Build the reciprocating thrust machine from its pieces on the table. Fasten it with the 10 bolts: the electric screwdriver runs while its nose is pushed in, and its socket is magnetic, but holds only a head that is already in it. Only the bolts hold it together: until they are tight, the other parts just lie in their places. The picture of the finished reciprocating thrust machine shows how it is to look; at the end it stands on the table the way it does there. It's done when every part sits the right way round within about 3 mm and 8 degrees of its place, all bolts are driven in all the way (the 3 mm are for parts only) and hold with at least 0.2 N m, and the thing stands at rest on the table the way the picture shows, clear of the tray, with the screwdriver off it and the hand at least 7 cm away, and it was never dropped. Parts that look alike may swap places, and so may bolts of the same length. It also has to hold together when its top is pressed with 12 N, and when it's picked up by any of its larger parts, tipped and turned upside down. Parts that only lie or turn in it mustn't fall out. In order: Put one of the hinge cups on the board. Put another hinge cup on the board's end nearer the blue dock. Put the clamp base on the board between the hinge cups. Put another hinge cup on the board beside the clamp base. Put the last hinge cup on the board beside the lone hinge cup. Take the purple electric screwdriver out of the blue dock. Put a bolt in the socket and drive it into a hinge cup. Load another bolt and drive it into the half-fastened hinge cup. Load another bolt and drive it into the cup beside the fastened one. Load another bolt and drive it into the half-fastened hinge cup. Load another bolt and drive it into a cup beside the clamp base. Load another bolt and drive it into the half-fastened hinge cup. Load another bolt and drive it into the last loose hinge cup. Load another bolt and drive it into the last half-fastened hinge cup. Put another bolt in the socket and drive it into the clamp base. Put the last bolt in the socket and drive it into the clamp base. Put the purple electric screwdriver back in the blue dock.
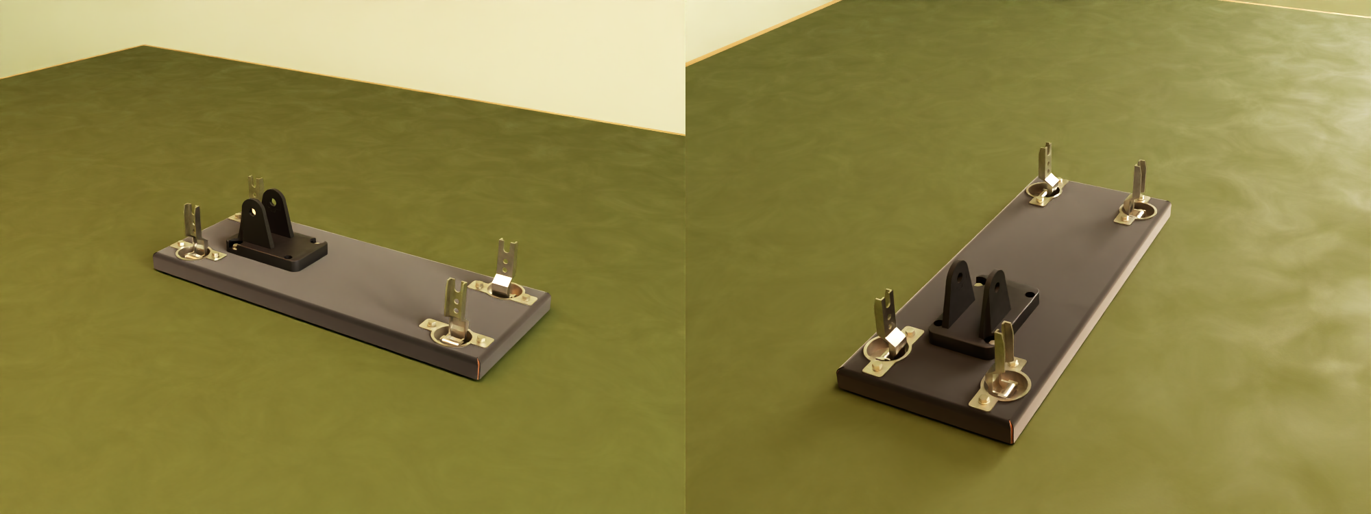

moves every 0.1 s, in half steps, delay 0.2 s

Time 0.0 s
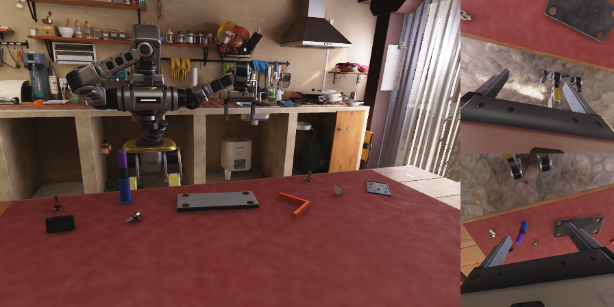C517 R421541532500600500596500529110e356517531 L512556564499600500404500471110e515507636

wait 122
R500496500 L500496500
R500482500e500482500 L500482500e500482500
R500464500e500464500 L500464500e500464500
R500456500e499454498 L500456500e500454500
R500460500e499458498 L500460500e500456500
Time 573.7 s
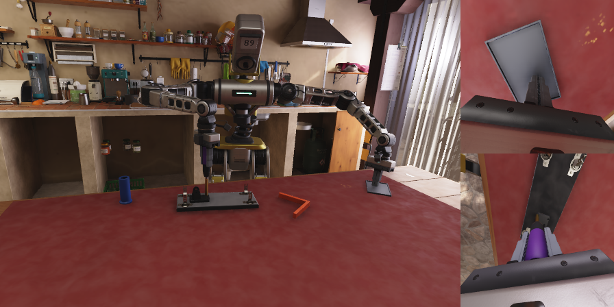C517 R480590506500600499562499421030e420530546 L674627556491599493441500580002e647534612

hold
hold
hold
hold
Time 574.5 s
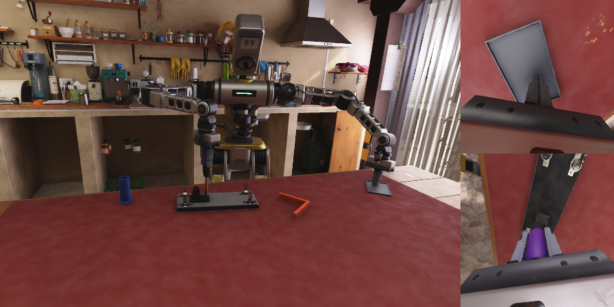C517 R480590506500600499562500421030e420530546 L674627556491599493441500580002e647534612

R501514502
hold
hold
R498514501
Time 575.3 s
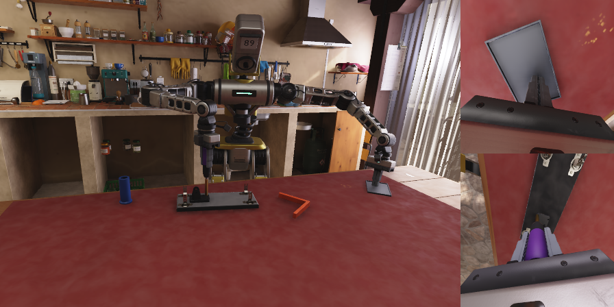C517 R480591506500600500562500421030e420530546 L674627556491599493441500580002e647534612

R499514503
hold
hold
R500514500
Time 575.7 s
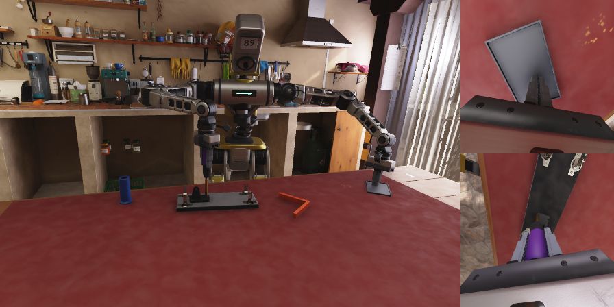C517 R480591506500600499562499421030e420530546 L674627556491599493441500580002e647534612

hold
hold
hold
hold
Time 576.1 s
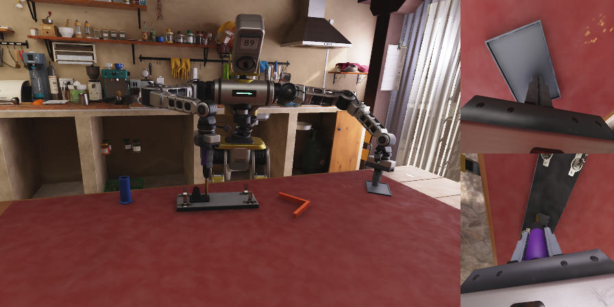C517 R480591506500600500562500422030e420530546 L674627556491599493441500580002e647534612

hold
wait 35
R499508503 L500496500
R499492503 L500480500
R499472503 L500458500
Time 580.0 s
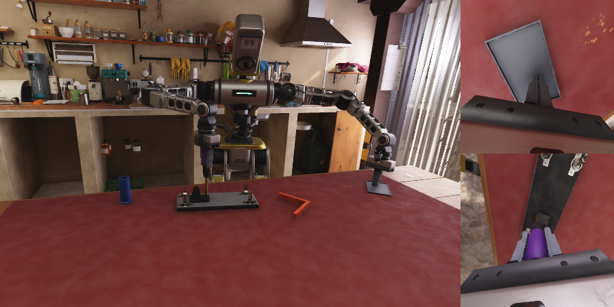C517 R480591506500600500562500421030e420530546 L674627556491599493441500580002e647534612

R499450503 L495436499501496502500
R500432500 L481430495504490507500
R503440501 L451446487506476515500
R510452501 L423468483513464522500
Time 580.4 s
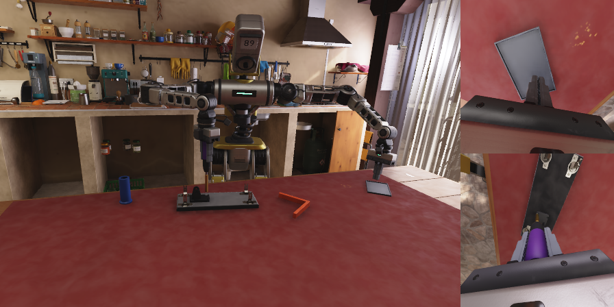C517 R480583506500600500562500421030e420528546 L673616556490599494439499579002e647528614

R530458512 L405484479518456527500
R556464528 L396496477521452527500
R576472539 L394500476522452526500
R586480545 L396498477524454525500
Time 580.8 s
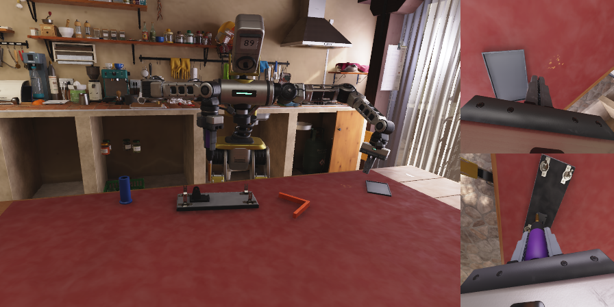C517 R485573508500600500561500421030e422523545 L655610552475597500421480558002e647526615

R591484544 L396494477529454525500
R592486543e568482474 L398494476530454524500
R595488544 L400496475532456523500
R596486546 L398498476534456522500
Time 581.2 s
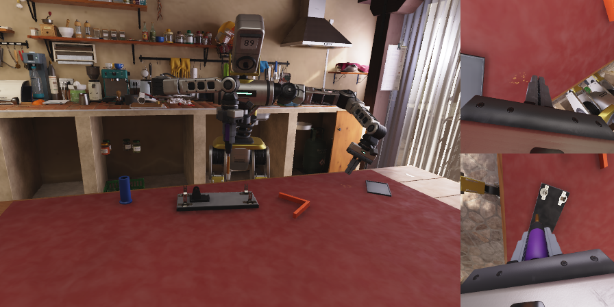C517 R506568519500600500562500421030e437519538 L630609547454589507413454517002e647536610

R593484545 L399498478537458520500
R589484541 L400496480540460521500
R577490533 L398496476542462520500
R563496521 L398496476543462519500
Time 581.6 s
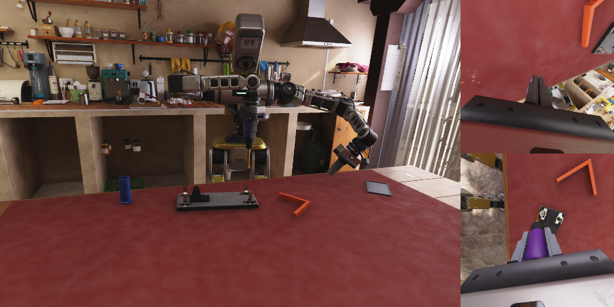C517 R526565528500600500562500421030e455516535 L608608542438577514422442475002e644546604

R548504507 L399496478545464518500
R533508497 L400494480547468517500
R516506495 L400494475548470514500e472538456
L398494476550472515500
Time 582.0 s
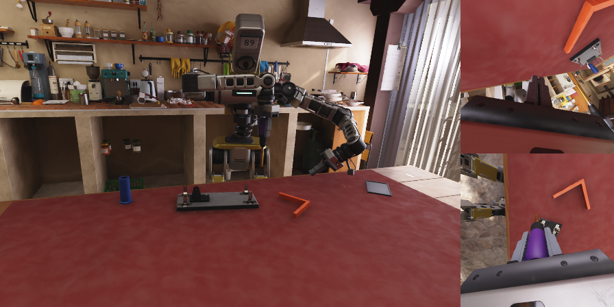C517 R537566531500600500562500421030e464516534 L588607537426564519439447442002e641555598

L399492478550474515500
L401492477552474514500
L402492474553478511500
L406494478548482511500
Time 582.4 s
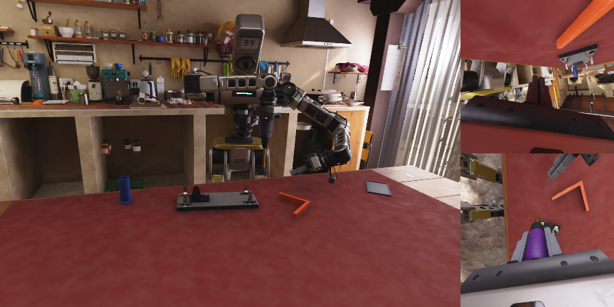C517 R538566530500600500562500421030e466516534 L566606532415547525458469415002e633564588

L422498485537486508500
L440504493525492506500
L454506501514496504500
L466508506
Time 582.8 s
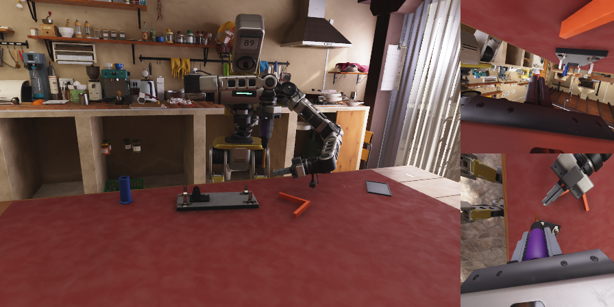C517 R538566530500600500562500421030e466516534 L547605528410532528470496405002e623571580

L484504505
L497502502
hold
hold
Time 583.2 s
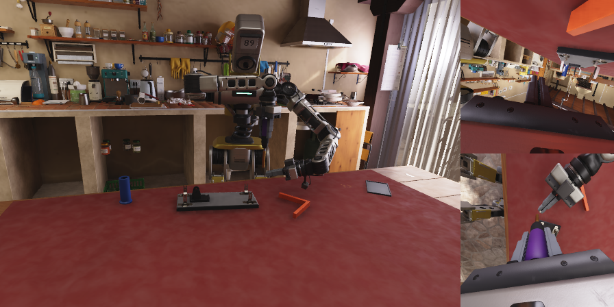C517 R538566530500600500562500421030e466516534 L542606529409530528471500404002e620574578

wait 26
R508502498
R517506493
R518508492
R513508495
R508508498
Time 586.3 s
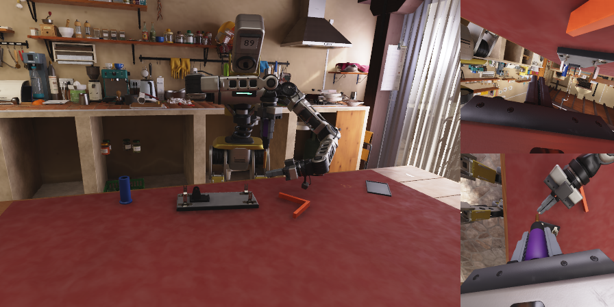C517 R540567530500600500562500421030e468517535 L542606529409530528471500404002e620574578

R504506500
R502504499500528500500
R500504500500570500500 L500498500
R498504501500596500500
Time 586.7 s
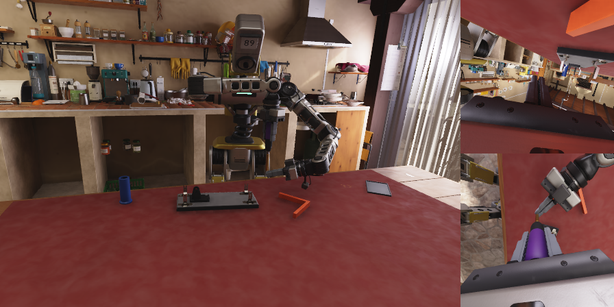C517 R542569529500600500562500421030e470518535 L542606529409530528471500404002e620574578

R498504501500602500500 L500496500
R498504501500604500500
R500502500500604500500e501484502
R500502500500604500500
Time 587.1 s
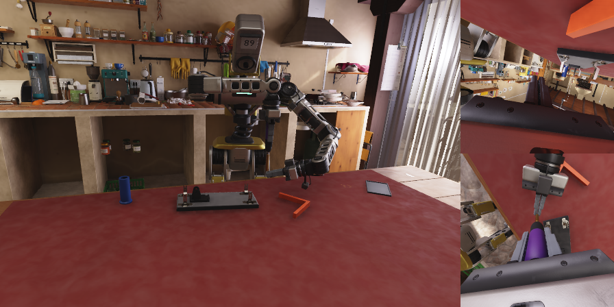C517 R542570529500600500503500400029e470517535 L542606529409531528471500404001e620574578

R501504502500604500500
R501504502500570500500
R500504500500518500500
R500504500500490500500
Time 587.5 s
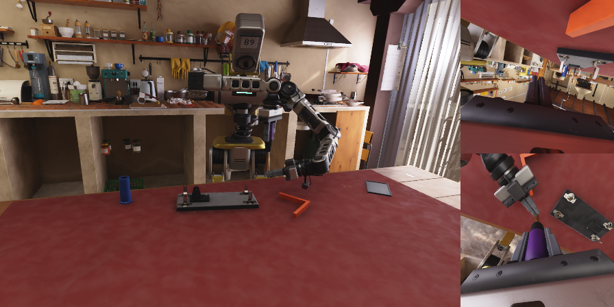C517 R542570529500600501427500432030e470513535 L542606529409531528471500404002e620573578

hold
hold
hold
hold
